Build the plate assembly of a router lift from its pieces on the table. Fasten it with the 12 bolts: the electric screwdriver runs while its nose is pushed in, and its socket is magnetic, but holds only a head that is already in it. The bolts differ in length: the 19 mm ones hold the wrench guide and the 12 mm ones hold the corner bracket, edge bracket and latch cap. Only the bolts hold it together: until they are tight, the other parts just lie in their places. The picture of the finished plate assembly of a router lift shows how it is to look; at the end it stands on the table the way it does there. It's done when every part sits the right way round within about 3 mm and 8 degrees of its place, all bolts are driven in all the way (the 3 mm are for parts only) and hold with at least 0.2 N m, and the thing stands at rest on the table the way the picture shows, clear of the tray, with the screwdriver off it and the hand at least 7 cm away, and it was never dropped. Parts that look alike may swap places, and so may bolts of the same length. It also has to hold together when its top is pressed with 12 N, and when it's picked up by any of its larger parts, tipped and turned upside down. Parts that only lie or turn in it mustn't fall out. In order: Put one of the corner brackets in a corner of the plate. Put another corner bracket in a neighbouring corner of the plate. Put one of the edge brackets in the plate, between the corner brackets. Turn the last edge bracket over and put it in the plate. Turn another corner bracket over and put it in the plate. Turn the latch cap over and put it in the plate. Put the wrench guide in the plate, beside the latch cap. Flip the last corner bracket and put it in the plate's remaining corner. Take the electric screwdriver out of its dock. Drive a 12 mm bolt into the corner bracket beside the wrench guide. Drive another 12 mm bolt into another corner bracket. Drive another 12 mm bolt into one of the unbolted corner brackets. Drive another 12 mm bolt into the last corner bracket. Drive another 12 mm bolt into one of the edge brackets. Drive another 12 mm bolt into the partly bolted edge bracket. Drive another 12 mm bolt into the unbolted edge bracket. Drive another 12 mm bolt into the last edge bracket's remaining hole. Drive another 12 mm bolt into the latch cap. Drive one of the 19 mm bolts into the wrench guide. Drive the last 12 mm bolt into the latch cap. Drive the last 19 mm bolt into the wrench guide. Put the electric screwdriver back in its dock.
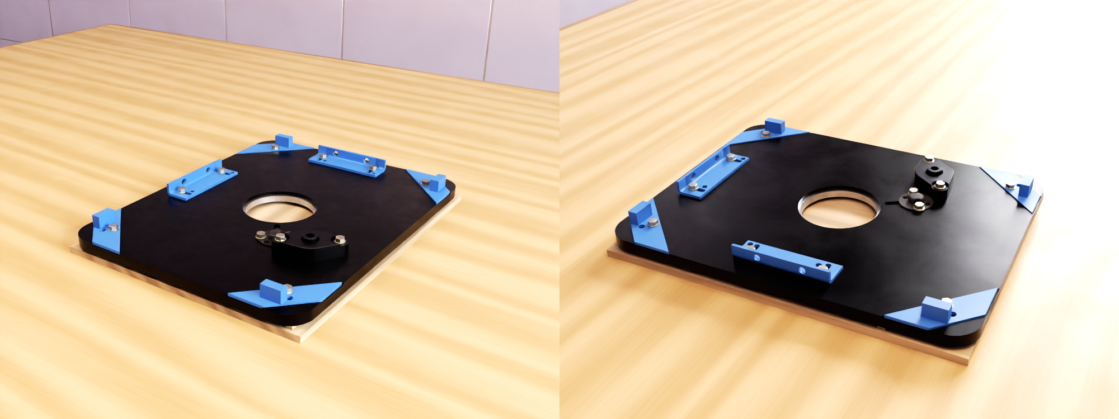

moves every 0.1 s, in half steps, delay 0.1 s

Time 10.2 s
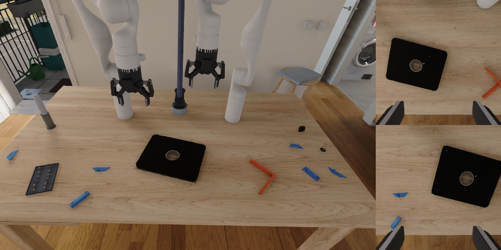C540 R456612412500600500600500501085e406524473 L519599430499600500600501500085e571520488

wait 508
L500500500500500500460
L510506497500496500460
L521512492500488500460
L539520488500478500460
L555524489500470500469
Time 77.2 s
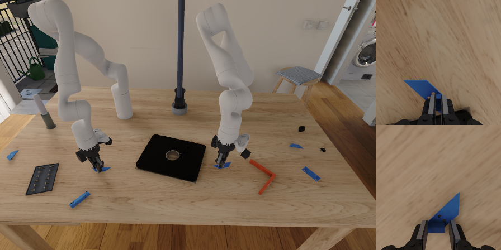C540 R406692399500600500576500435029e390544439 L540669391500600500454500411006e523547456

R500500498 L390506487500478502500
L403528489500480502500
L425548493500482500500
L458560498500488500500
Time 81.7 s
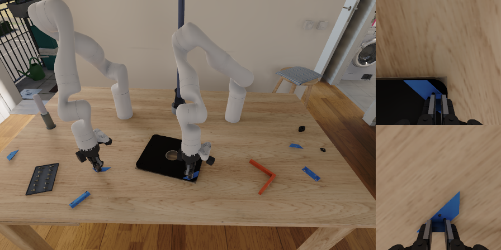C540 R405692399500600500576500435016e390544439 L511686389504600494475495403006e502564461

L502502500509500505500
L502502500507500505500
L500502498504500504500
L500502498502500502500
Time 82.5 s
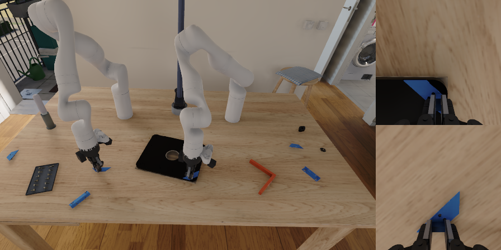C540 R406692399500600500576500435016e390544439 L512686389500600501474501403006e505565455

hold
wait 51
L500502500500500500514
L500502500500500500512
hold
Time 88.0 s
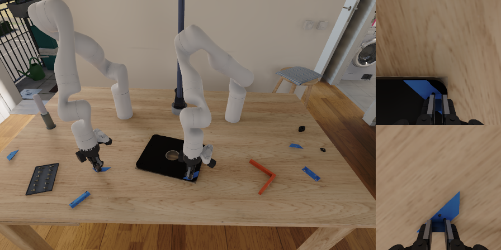C540 R405692399500600500576500435016e390544439 L512686389500600501475500403019e505565455

L500500500
R500496500 L500494500
R498480500 L500480500
R498458500500502500500 L502458500
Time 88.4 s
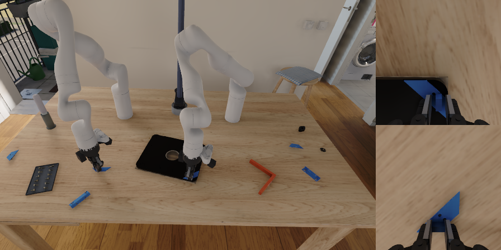C540 R406691399500600500576500435016e390544439 L512686389500600501475500403019e505565455

R504432502500504500500 L512434499500502500500
R517420506500510500500 L530422499500504500500
R533428509500522500500 L565438504500510500500
R549452511502532500500 L593464511500514500500
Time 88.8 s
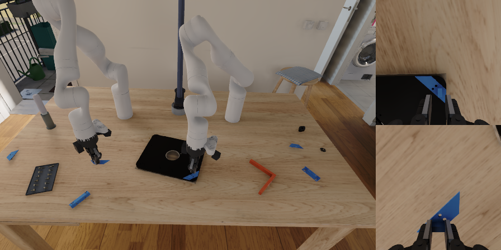C540 R409675400500600499570499429016e393535451 L518671389500600500471500404019e512555459

R555474511502538500500 L610486514500516500500e549464491
R553488511502538500500 L608494514500516500500
R549496511500538500500 L610504511502516500500
R550496513500538500500 L607506510500516500500
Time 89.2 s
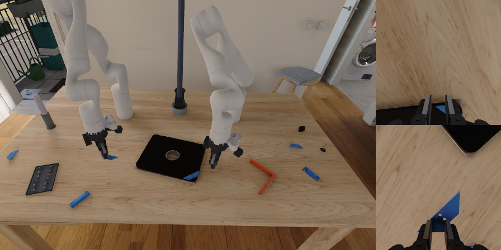C540 R418672402500600500551500414016e399533453 L538669392499600500461500408019e520549457

R552496513500538500500 L606504512500516498500
R555496511500536500500e549494507 L606500514500516500494
R557494509498536500500 L606496514500516500500
R557494509500538500500 L608498514500516500500
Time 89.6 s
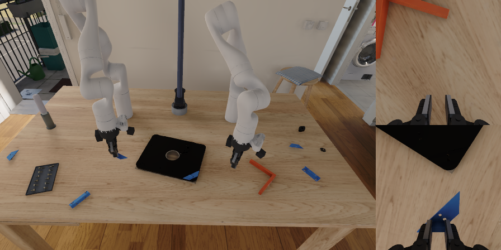C540 R429671405500600500526500403016e409532454 L561670394499600500451500413019e532544452

R557496513500538500500 L603500510500516500500e556490477
R555496513500536500500 L605506510500516498500
R556496515498536500500 L603504508500518498500
R553504511500536500500 L605502508500516500500
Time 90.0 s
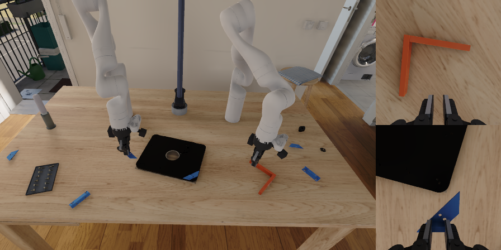C540 R441670407500600500498500400016e418531455 L583670396500600500440500420013e545541447

R549528511500534500500 L607500506500516500500
R541552508500530500500 L609502506500516500500
R527560507500518500500 L611502509500516500500e570506473
R512552503 L616502513500516500500
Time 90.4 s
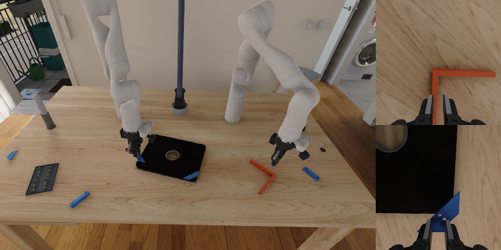C540 R451677409500600500475500403016e427534453 L606671397500600501431500428013e560541442

R502538502 L614502513498516500500
R500524500 L614502511498516500500
R498514500 L611502509500516500500
R498510500 L609504508500516500500e572522479
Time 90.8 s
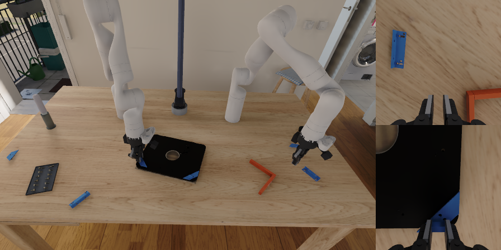C540 R452684409500600500474500403016e430538447 L629671400500600500422500437013e576543437

R498506500 L609512510500516500500
L599526508500514500500
L575548505500510500500
R500500498 L548564499498508500500
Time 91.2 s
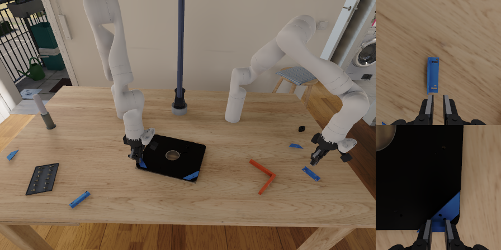C540 R451686409500600500474500403016e431538446 L651675402499600501416500446013e592549433

L524562500
R500500500500502500500 L510548499
L498534500
L496526500
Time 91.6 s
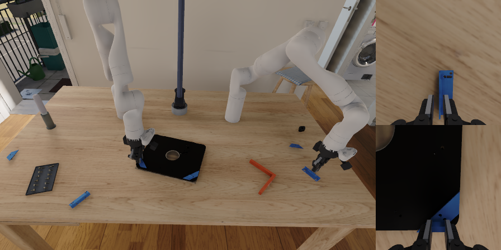C540 R451686409500600500473500404016e431539446 L656688402499600500415499448013e602557428

L500516500
L500512502
L498506502
L496504500
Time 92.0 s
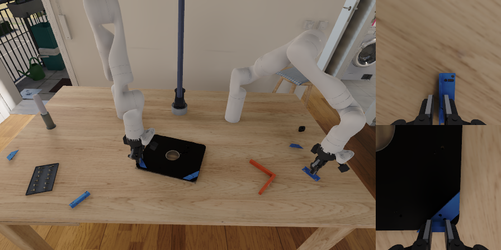C540 R451686409500600500474500404016e431538446 L655690402499600500415500448013e602558427

L498502498
L498502498
hold
hold
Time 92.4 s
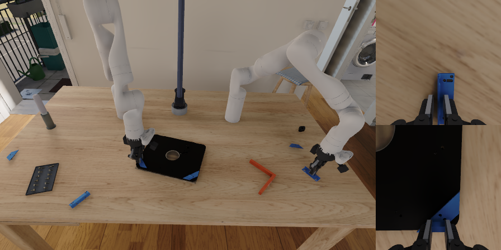C540 R451686409500600500474500404016e431538446 L655691402500600500415500448013e602558427

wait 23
L500500500500500500487
R500502500498500500500
R498502498496498502500
R498504498497498506500
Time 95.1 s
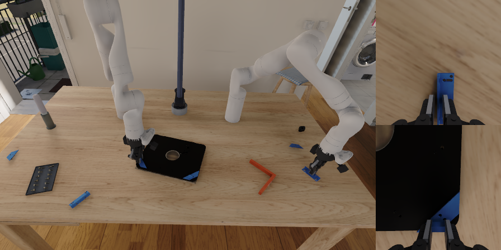C540 R451686409500600499474499404016e431538446 L655691402500600500415500448002e602558427

R500502498495500509500
R502504500
hold
R500502500
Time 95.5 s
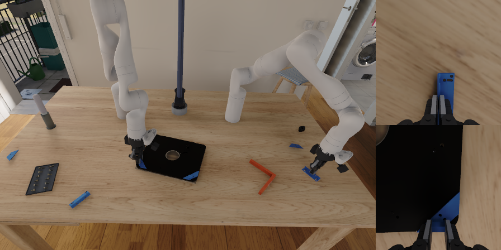C540 R451687409495600497474496404016e435539448 L655691402500600500415500448001e602558427

hold
hold
R500500500502500496500
R500500500503500494500
R500500500505500491500
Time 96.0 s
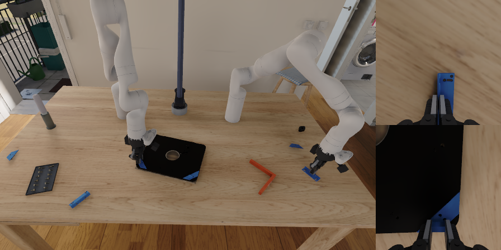C540 R451687409496600497474496403016e435539447 L655691402500600500415500448001e602558427

R500502498
R498502498504500496500
R498502500
hold
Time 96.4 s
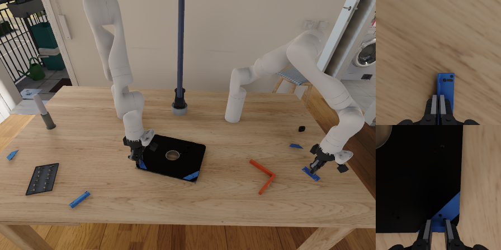C540 R451687409501600500474500403016e430539445 L655691402500600500415500448001e602558427

hold
hold
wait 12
R500496500498502504500
R498494498497502508500
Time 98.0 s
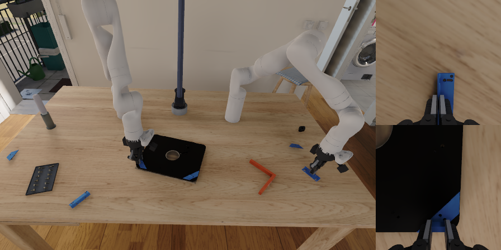C540 R451687409501600500474500403016e430539445 L655691402500600500415500448001e602558427

R500494498495500511500
R500498498495500509500
hold
R502502502498500502500
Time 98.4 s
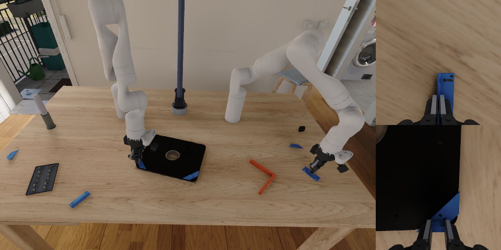C540 R450687409495600498474496404016e435539447 L655691402500600500415500448001e602558427

R502502502
R504502502
R502500500502500498500
R502500500503500494500
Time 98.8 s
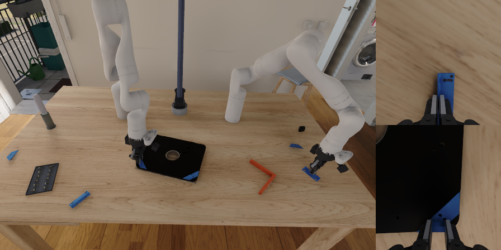C540 R451687409494600497474495404016e437539448 L655691402500600500415500448001e602558427

R500502498505500491500
R500502498503500492500
R500502500503500494500
R500504500
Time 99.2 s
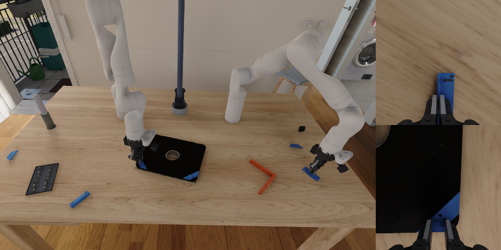C540 R451687409499600499474499404016e431539445 L655691402499600500415500448001e602558427

hold
hold
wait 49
R500502502500500500514
R500502502500500500512
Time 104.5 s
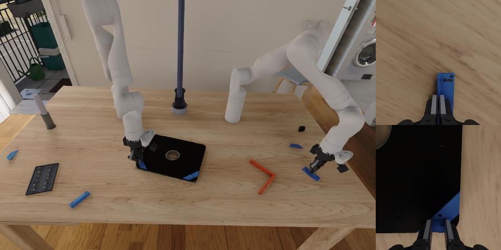C540 R451687409500600500474500404016e430539445 L655691402500600500415500448001e602558427

hold
R500502500
R498494498 L500494500
R498478500 L500478500
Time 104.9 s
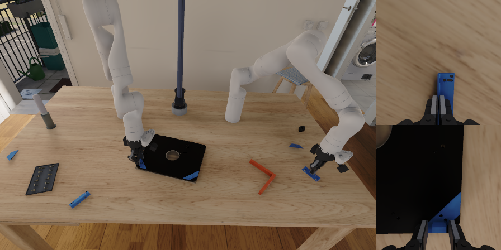C540 R451688409500600500474500403029e431539445 L655691402499600500415500448001e602558427

R496456496500502500500 L496454500500502498500
R489430487 L490430501500504498500e466464523
R471424473502506502540 L470422499500512500500
R449442451502512502540 L445428495500522500500
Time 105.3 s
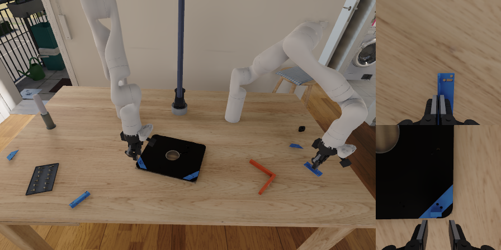C540 R449677407500600500473500404029e427535450 L653680402500600499414500450001e598553430

R432474436504516504540 L419450494502532500500
R422494425502516504540 L405474495502538500500
R422506425502516504534 L403492495502538500500
R416510426503518506500 L403500495500538500500
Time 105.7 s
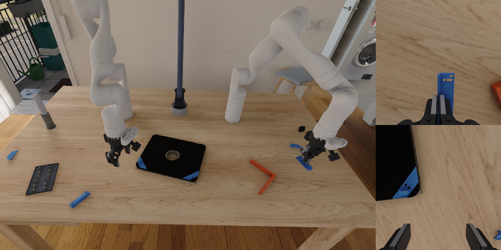C540 R435671394498600501463501407078e421535449 L636671401500600500404500471001e587543438

R418512425502518504500 L403502495500538502500
R420510421502518504500 L405498499500538500500e454482523
R422508417500518504500 L406498503500538500500
R426510421501516506500 L404496501500538500500
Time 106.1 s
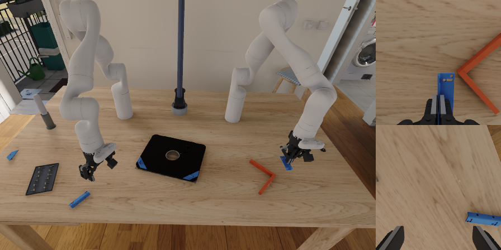C540 R418673378496600504451501413085e415543438 L616671400500600500400500499001e578539443

R427520429501516506500 L405498499500536502500
R436538444500514504500 L403496495502538502500
R446550457500510502500 L403496497500538500500
R465556475500506502500e495542464 L403494497500538500500
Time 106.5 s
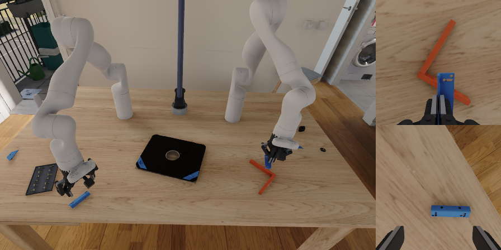C540 R404679364493600505442500419085e411553427 L595670400500600500404500526001e570535448

R483550488 L405496499500538500500
R494542499 L405498499500538502500
R494532501 L403498497500538500500e461498514
R496528502 L403500497500538500500
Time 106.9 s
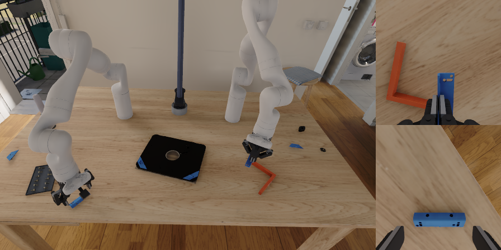C540 R400689362493600506440500420085e409560421 L575670400500600500414500552001e563533453

R498524502 L401500497500538500500
R498518502 L405500499500538502500
R498510498 L405498497500538502500
R498508500 L405496495500536500500
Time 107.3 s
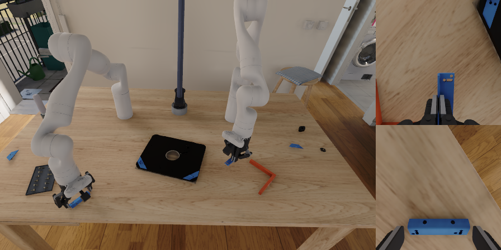C540 R399693362493600505440500420085e409563419 L554670400500600500432500573001e555534455

R498508500 L401496495500538500500e458510504
R500506500 L401498495500538500500
R500504500 L403500497500538500500
R500502500 L403500497498538502500
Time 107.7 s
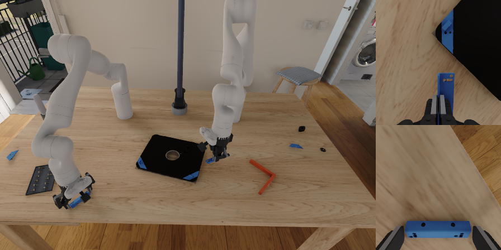C540 R399695362493600505440500420085e409564418 L534669399500600500455500589001e548536455

L403496497500538502500
R500502500 L405496497500538500500
L405496495500538500500
L403502497500538500500
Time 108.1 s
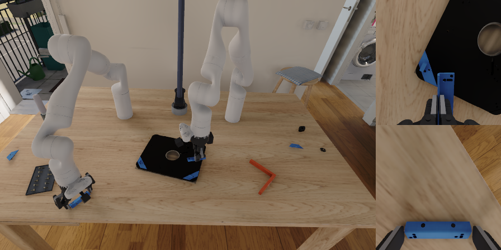C540 R399695362493600505440500420085e409564418 L513668399500600500481500598001e541539454

L401504497500538502500
L403506497498538502500e453530490
L409516497500536500500
L417536494500532500500
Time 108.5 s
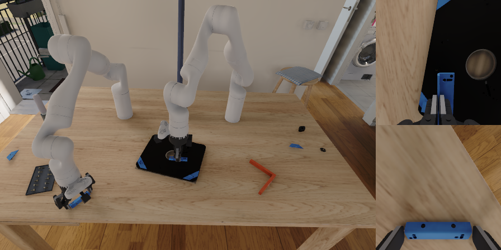C540 R399695362492600505440500420085e409564418 L493669398499600500509500600001e532544452

L435554494500526500500
L462560498500516502500
L484550500498506502500
L498536498
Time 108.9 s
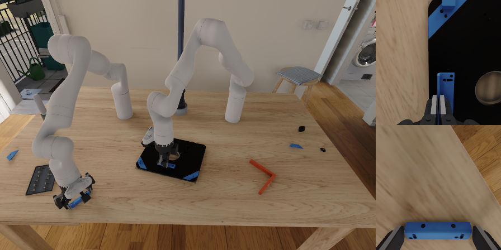C540 R399695362493600505440500420085e409564418 L481680398500600500525500597001e523554447

L502522500
L502512500
L502508502
L500504502
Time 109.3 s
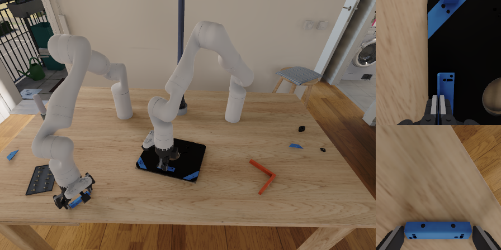C540 R399695362493600505440500420085e409564418 L481684398499600500525500597001e522556445

L500502500
hold
hold
L500500500
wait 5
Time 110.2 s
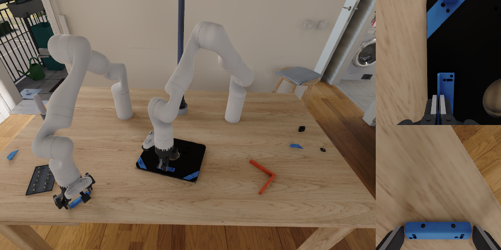C540 R399695362493600505440500420085e409564418 L481685398499600500525500597001e522557445

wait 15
R500500500500500500460
R500500500500500500460
R500500500500500500460
R500500500500500500490 L500500500502502500500
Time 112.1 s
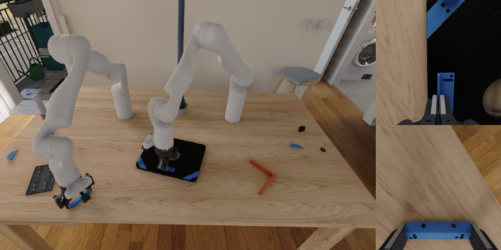C540 R399695362492600505440500420078e409564418 L481685398499600500525500597001e522557445

R500500500500500500490
R500500500500500500490 L502502500
L500504500
hold
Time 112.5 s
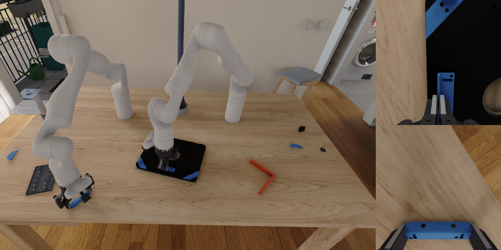C540 R399695362493600505440500420078e409564418 L481685398500600501526499597001e522557445

L500504502
L500502500
L500504500
hold
hold
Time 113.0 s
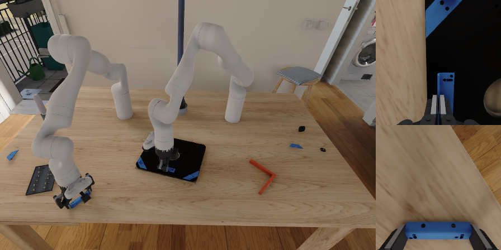C540 R399695362493600505440500420078e409564418 L482686398500600501526499597001e522557444

hold
hold
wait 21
L500502500500500500514
L500502500500500500507
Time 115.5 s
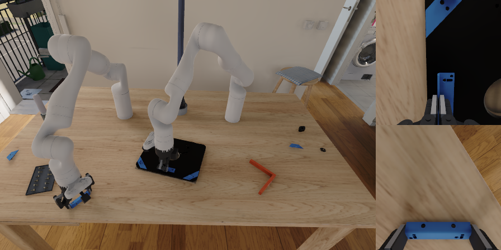C540 R399695362493600505440500420078e409564418 L481686398500600501526500597001e521557444

hold
hold
hold
hold
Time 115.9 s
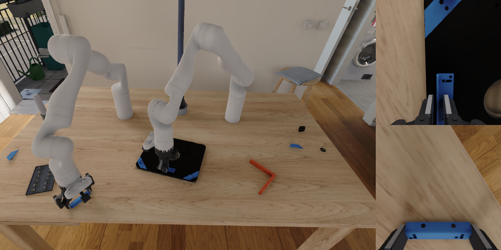C540 R399695362493600505440500420078e409564418 L481686398500600501526499597013e521558444

R500498500 L500498500
R498484502 L498484500
R498466502 L498464502
R506438499500502498500 L500436498500502504500
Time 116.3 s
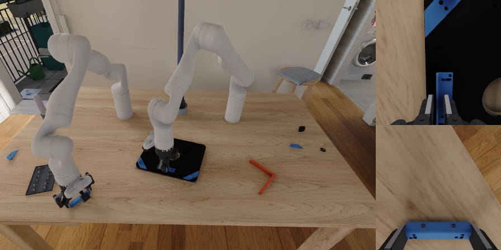C540 R399693362492600505440500420078e409563419 L482684398500600501526499597013e522557444

R516420500501502494500 L506420495503504508500
R537418505500504484500 L515422487506508518500
R554432517501508472500 L521438486511514527500
R565458526503510466500 L529460483513516531500
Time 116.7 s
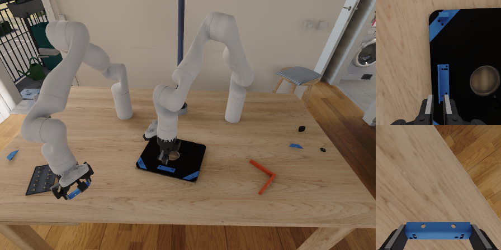C540 R404677363500600505439504421078e407555425 L483669397491600503530500595013e530549446

R569474525503510464500 L527472485513516533500
R571486525502508462500 L525478486511516535500e584502458
R571484523502508462500 L525480484511516535500
R569482524502510462500 L523480484511516535500
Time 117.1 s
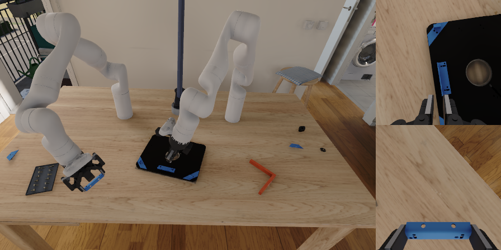C540 R419672368526597505437521425078e399551430 L489663394469594513541501591013e549547439

R571482525504510461500 L525482484511516535500
R571482523504510461500 L527480483510516537500
R572484521504508461500 L527480483508516537500
R573486523504508461500 L527480483508514537500
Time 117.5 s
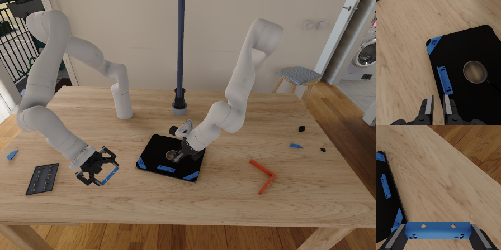C540 R435667374553585505441541431078e388551432 L495657390447581525552508585013e570552428

R573484523504508461500 L527480483508512539500
R571484525504508461500 L527480485506512540500
R571488527506508461500e455528492 L525480486504512538500
R571488527506508461500 L525480486504512538500
